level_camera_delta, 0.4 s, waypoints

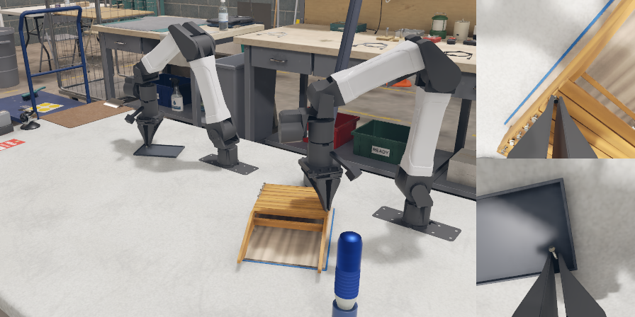R -319 603 1607, 0 100 0, -98 0 20, 8. L 192 537 1011, 2 100 -1, -97 2 -25, 6. Camera 618, -1 38 92, 100 2 0

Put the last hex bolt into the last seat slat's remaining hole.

R500500500500500500492 L500500500500500499515
